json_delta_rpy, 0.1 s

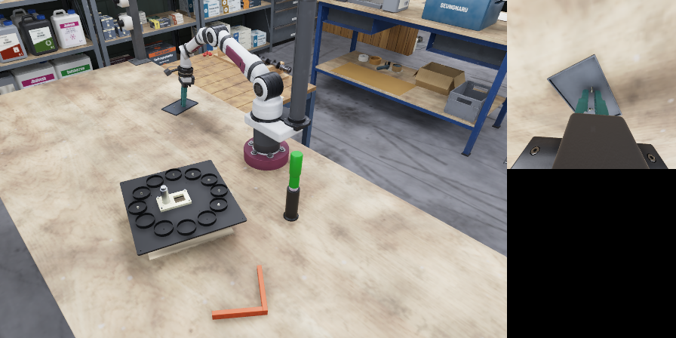R 6 -551 17, 16 -6 -98, 34 94 0, 11. Camera 798 796 810, -54 -58 -61, -74 67 1

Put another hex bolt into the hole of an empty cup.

{"arm": {"position": {"x": -0.2, "y": -0.4, "z": 3.8}, "rotation": {"roll": 0.1, "pitch": 0.5, "yaw": 0.0}, "grip": 0.26}}
